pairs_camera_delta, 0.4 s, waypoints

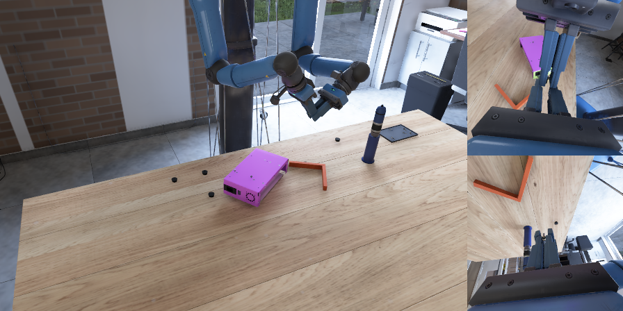R 269 -160 1246, 49 54 68, -47 -50 73, 6. L 281 -143 1265, -73 69 0, -47 -50 73, 16. Base. Camera 1547, 0 -83 -56

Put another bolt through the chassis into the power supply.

R: position x=+0 y=-1 z=-1 rotation rx=-0.1 ry=-0.4 rz=+0.4 grip=-6 | L: position x=+3 y=-3 z=+0 rotation rx=+0.1 ry=+0.0 rz=-0.1 grip=+6 | base forward=+0 left=+0 turn_left=+0.0
